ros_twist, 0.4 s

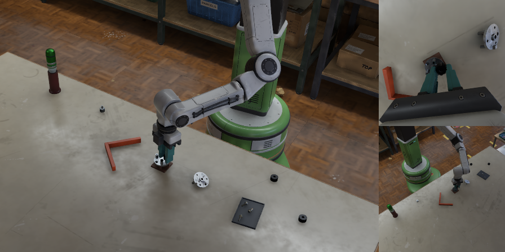R 748 -90 58, 1 -1 -100, 47 88 0, 25. Base. Camera 2071 450 1349, -73 -26 -63, -37 93 5

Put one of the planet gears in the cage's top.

twist: {linear: {x: 0.001, y: 0.001, z: -0.005}, angular: {x: 0.00, y: 0.00, z: 0.01}}
gripper: {position: 0.000}
cmd_vel: {linear: {x: 0.000, y: 0.000}, angular: {z: 0.000}}
